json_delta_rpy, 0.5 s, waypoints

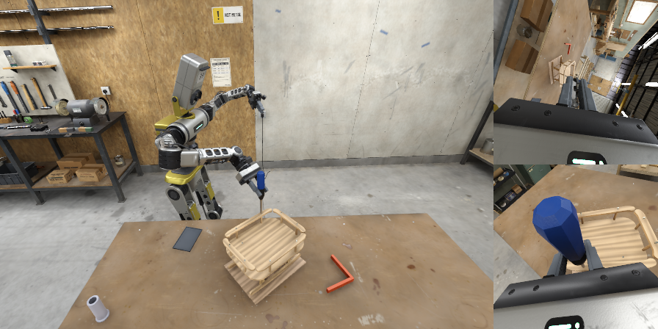R 549 -316 323, 70 -38 -60, -47 -88 0, 32. L 410 276 490, 59 -69 -42, 27 -32 91, 13. Base. Camera 739 -1111 944, -26 82 -51, 96 28 -4

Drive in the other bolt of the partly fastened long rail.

{"right": {"position": {"x": -0.2, "y": 0.1, "z": -8.3}, "rotation": {"roll": 0.3, "pitch": 0.3, "yaw": 0.0}, "grip": 0.20}, "left": {"position": {"x": 0.8, "y": -0.3, "z": -0.2}}}
